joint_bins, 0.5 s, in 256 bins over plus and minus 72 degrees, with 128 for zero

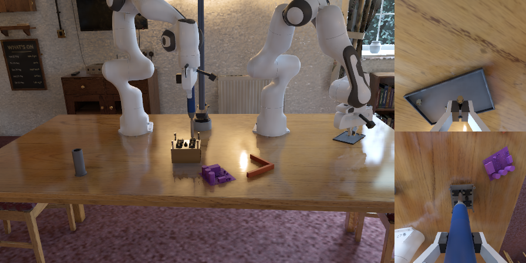R joints 19 -9 28 135 5 52 -47, 386 -4 283, 0 1 -100, 100 0 0, 32. L joints -13 25 -46 153 63 20 91, 176 718 41, 0 0 -100, 47 -88 0, 3. Camera 1678 177 585, -93 -12 -34, -11 99 -4

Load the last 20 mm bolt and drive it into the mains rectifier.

128 129 128 130 127 125 129 0 128 128 128 128 128 128 128 0
